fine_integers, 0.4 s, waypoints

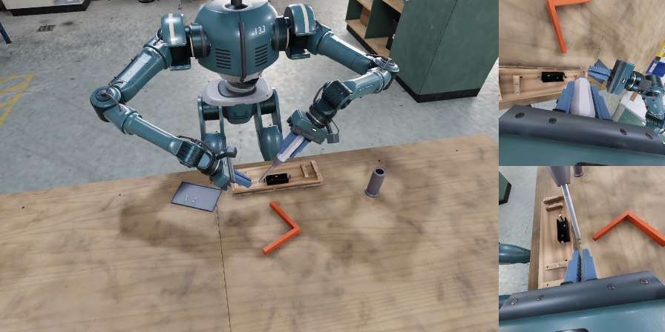R 476 -44 91, 0 73 -68, 100 0 0, 5. L 477 77 201, 1 -58 -82, 0 -82 58, 29. Base. Camera 1138 -128 819, -70 10 -70, 16 99 -2
47643,-4414,9097,-17412,-17388,-7549,550,47705,7702,20099,25267,58,174,2935,0,0,0

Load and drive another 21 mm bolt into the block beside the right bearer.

43490,-6701,7634,-17835,-17857,-7118,32,43925,3478,21353,28697,51,189,33,0,24,1
